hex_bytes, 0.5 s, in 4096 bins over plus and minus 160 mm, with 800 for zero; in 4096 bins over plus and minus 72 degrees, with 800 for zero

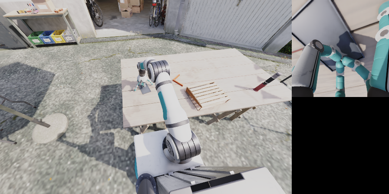R -35 795 720, 0 100 0, -43 0 90, 5, tips 0 -10 131, 101 -33 139, 7 9 132, -7 9 132, -100 -33 139. Base. Head -11 55. Camera 1573, 0 82 58, 100 0 0

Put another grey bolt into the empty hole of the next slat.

80A7E96E08067D172CFD38008008008008008007F48007FB800800800800800800800800800800800
